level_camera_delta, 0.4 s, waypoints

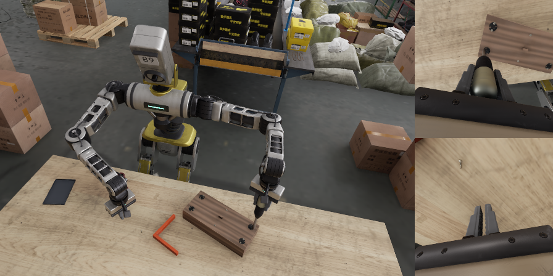R -286 1016 659, -3 100 5, -70 2 -71, 7. L 266 849 621, 0 100 0, -83 0 55, 36. Base. Camera 1077, 5 65 76, 100 -7 0

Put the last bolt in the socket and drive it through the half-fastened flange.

R571513472501540502501 L500500500500500500490 B500500500
